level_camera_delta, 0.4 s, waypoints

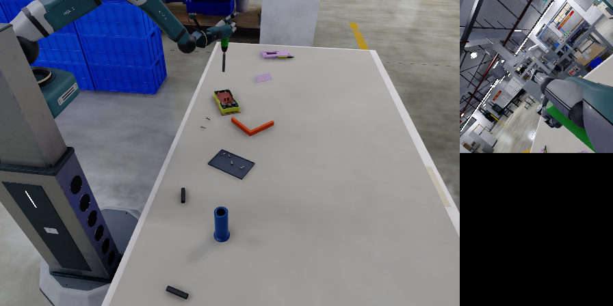R -5 459 1374, 28 -5 96, 96 -1 -28, 0, tips 67 95 79, 22 46 78, 5 45 77. Base. Camera 1551, 0 66 75, 100 0 0

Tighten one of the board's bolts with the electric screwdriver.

R498547501499500500500t497501500i500500494m500500495
